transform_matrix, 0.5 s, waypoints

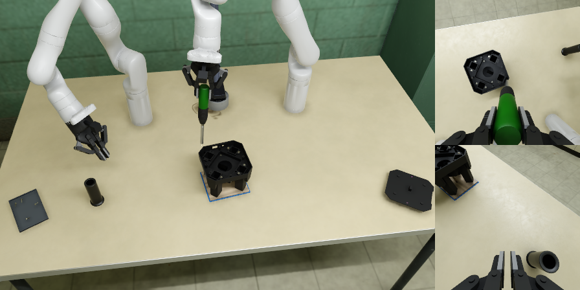R 401 -428 175, 35 42 -84, 75 -66 -1, 8. L 378 -82 382, 7 -9 -99, -19 -98 7, 31. Camera 1292 -143 1121, -68 7 -73, 12 99 -1
right matrix: 0.557 0.751 0.354 0.401 0.626 -0.660 0.415 -0.428 0.546 -0.009 -0.838 0.175; gripper: 0.008
left matrix: 0.978 -0.193 0.074 0.378 -0.187 -0.979 -0.085 -0.082 0.088 0.070 -0.994 0.382; gripper: 0.031

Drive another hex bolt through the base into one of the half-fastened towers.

right matrix: 0.840 0.412 0.353 0.432 0.377 -0.911 0.167 -0.509 0.390 -0.007 -0.921 0.188; gripper: 0.009
left matrix: 1.000 -0.001 0.008 0.384 -0.001 -1.000 -0.017 -0.062 0.008 0.017 -1.000 0.371; gripper: 0.021
